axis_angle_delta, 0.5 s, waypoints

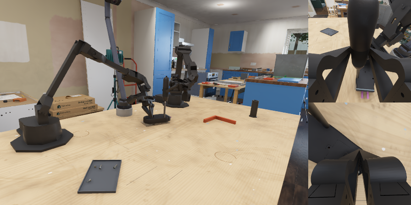R 236 -16 51, 47 -8 -88, 27 -93 23, 0. L 275 54 185, -29 -90 -32, -95 31 0, 32. Camera 836 -689 337, -64 74 -23, 75 66 4

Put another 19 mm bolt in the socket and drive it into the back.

right position: 0.0 0.0 0.0; rotation: -0.82 0.53 -0.19 0.5; gripper: 0.0
left position: 0.0 -0.1 0.7; rotation: 0.85 -0.21 -0.49 1.0; gripper: 2.2
